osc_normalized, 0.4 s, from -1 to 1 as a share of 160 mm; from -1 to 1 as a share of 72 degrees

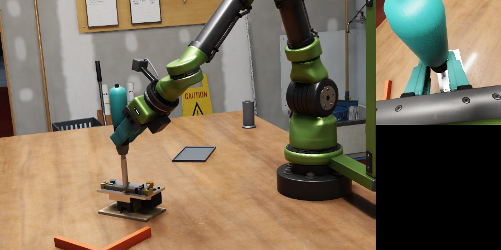R 427 -6 175, 51 -57 -64, -74 -67 0, 30. Camera 561 1185 455, -22 -95 -22, -97 24 -7

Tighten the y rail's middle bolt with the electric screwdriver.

[0.000, 0.000, -0.004, 0.000, 0.000, 0.000, 1.00]
